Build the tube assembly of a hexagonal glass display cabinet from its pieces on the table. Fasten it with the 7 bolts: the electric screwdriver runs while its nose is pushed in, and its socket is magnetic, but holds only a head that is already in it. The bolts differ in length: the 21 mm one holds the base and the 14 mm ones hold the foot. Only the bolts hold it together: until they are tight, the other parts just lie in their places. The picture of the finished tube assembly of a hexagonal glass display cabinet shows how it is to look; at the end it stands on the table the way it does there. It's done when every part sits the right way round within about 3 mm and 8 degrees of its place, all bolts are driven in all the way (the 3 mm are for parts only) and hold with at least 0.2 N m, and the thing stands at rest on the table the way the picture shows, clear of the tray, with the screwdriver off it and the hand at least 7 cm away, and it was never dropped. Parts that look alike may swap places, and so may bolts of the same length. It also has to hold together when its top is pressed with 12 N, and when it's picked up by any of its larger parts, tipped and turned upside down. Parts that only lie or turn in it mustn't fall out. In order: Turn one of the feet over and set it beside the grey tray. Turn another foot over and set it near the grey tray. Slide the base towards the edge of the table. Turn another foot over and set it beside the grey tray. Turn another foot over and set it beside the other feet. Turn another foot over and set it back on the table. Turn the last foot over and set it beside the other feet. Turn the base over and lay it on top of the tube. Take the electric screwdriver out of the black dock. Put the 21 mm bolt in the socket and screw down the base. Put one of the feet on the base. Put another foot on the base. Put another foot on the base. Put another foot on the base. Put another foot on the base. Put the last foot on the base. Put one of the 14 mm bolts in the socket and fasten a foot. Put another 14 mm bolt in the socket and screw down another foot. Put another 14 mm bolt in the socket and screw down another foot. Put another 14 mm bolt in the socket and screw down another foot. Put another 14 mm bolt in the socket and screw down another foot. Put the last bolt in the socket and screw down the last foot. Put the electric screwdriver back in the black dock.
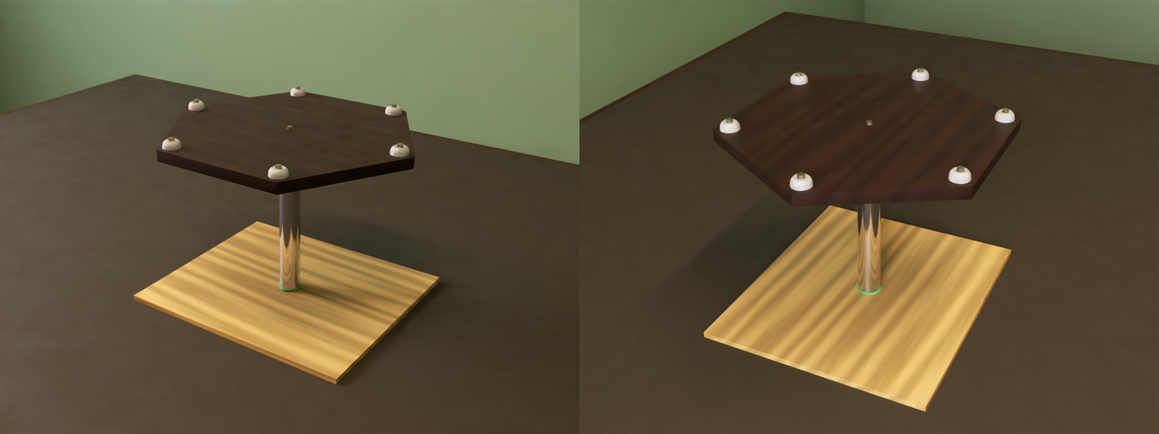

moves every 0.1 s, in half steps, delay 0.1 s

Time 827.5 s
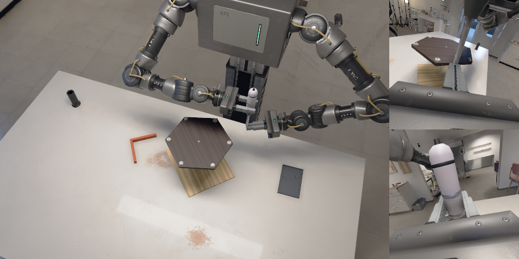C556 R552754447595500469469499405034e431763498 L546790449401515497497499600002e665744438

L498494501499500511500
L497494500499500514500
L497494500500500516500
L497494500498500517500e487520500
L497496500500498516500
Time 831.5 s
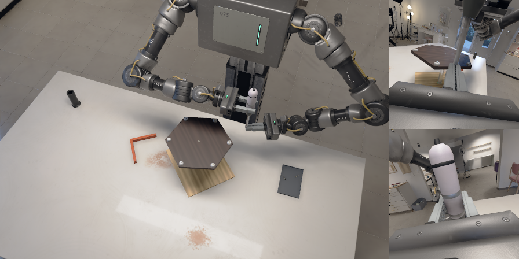C556 R552755447595500469469499405034e431764498 L546791449400499496496499600001e662750439

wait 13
L500500500500500500540
L500500500500500500540
L500498500500500500540
L498498501500500500540
L500500503500500500540
L501500502500500500540
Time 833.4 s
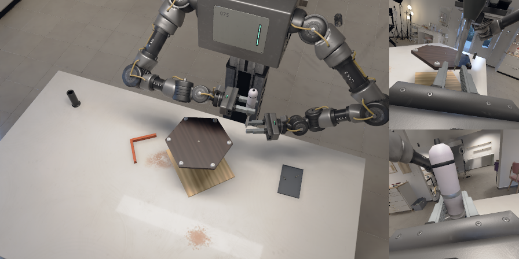C556 R552755447595500469469500405034e431764498 L546790448400499496496499600027e662750439

L500500500500500500540
L500500500500500500539
hold
hold
hold
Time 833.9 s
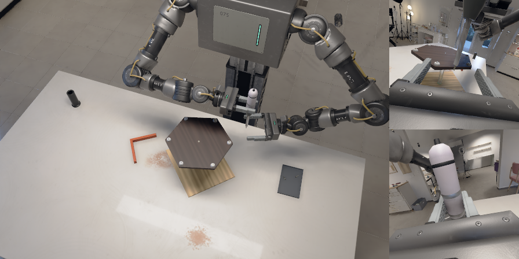C556 R552755447595500469469499405034e431764498 L546791448400499496496499600100e662750439

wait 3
L501500502
L507500502
L514500501
L525500503
R497496497 L531500503
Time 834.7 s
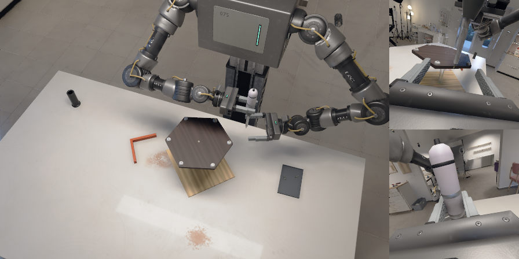C556 R552755447595500469469499405034e431764498 L547791449400499496496499600100e663749440

R490492490 L530502502
R477484478 L521500501
R458474464
R440466458 L494498499500502500500
R422464460 L475494497499504498500
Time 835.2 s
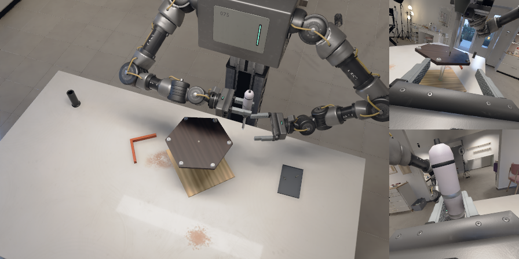C556 R548752443595500469469499405034e428760497 L553791449400499496496499600100e667746442

R408468472 L455488495498506494500
R400476491e435454540 L432484496498508491500
R399486512 L414478495497510490500
R397496529 L401476495497514487500e432502442
R399506543 L397476496495516484500
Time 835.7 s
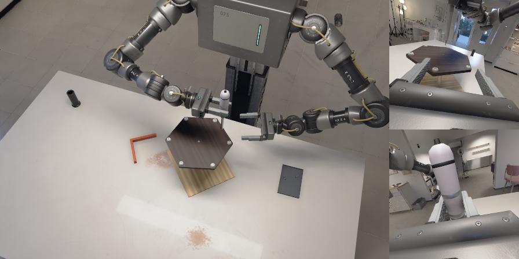C556 R526746438595500469469499405034e414749504 L540788448400504502502500600100e660748436

R402514554 L393480499495518484500
R409518563 L396484505496518483500
R413520568 L399488509495520481500
R422524568 L404492515494520479500e391474439
R429530568 L402498525494524477500
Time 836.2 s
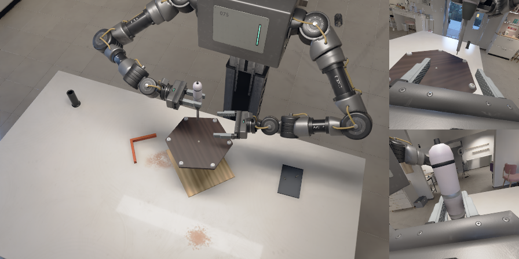C556 R499749453595500469469499405034e400743528 L512783448404520518519503598100e638747420

R441532558 L403508539493530475500
R457532542 L416520555493532472500
R473532527 L433532564493534472500
R490528513 L458538565493530475500
R498522504 L477536557495524481500
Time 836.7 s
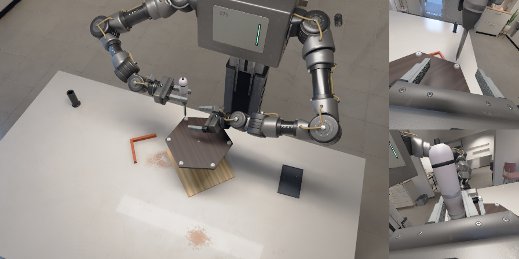C556 R487757465595500469469499405034e396739545 L490788461418541540545502589100e606739409

R503516500 L491528546496518485500
L497520531498512491500e462490500
R502504499
hold
L501500502
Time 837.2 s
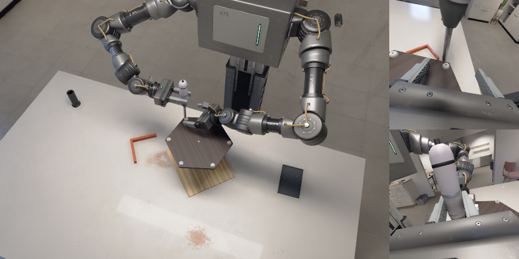C556 R487761464595500469469499405034e396740545 L488793469427549548555500584100e592737409

hold
hold
R501498502
hold
hold
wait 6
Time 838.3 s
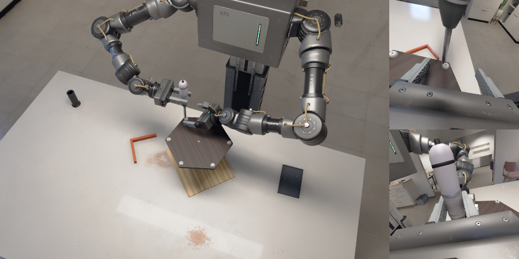C556 R487761465595500469469499405034e396740545 L488793469427549548555500584100e592737409

hold
hold
hold
hold
hold
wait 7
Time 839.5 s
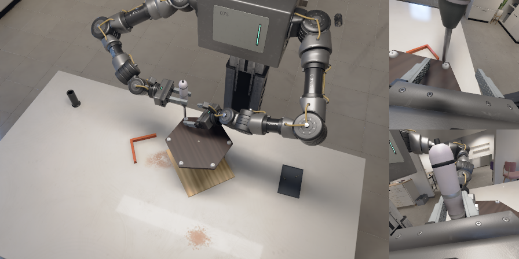C556 R487761465595500469469499405034e396740545 L488793469427549548555500584100e592737409

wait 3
R501498502
R504500505
R503502507
R505502509
hold
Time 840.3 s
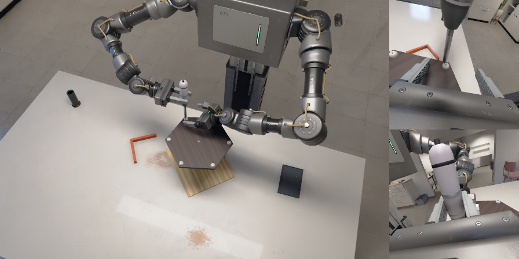C556 R488761465595500469469499405034e396740546 L488793469427549548555500584100e592737409

R503500503
hold
R501502502
R500502500
R500502500
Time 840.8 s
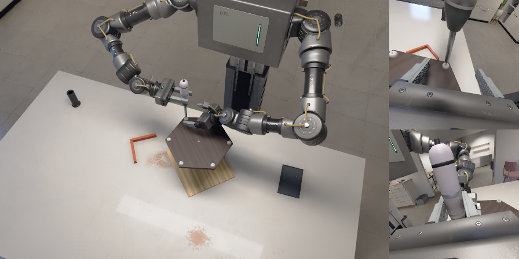C556 R488761466595500469469499405034e396740546 L488793469427549548555500584100e592737409

R500502500
R500502500
hold
hold
hold
